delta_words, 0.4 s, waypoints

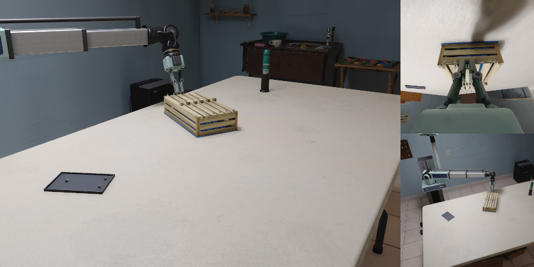R -89 362 1491, 19 91 -37, 90 -1 44, 6. Base. Camera 449, 0 35 94, 100 1 0

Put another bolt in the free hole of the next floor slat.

R left 1 down 4 away 1 close 6 B500500500
